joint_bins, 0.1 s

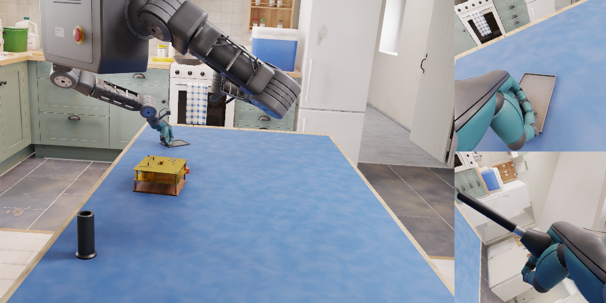R joints 44 46 -75 121 -30 -66 55, 571 -130 305, 76 -28 -59, 64 49 60, 0, tips 12 34 122, 19 38 120, 6 42 76, -10 38 73. L joints 17 44 -42 79 17 -41 80, 559 364 -2, 12 -27 -96, -82 -57 5, 0, tips 18 -38 105, 20 -53 107, 6 -43 72, -10 -40 63. Torso joints 606. Base. Camera -688 -1172 567, 70 66 -28, 70 -71 6

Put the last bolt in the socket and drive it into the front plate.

128 128 128 128 128 128 128 0 128 128 128 128 128 128 128 128 128 128 128 128 128 128 128 129 128 127 128 0 128 128 128 128 128 128 128 128 127 128 128 128 128 128 128 128
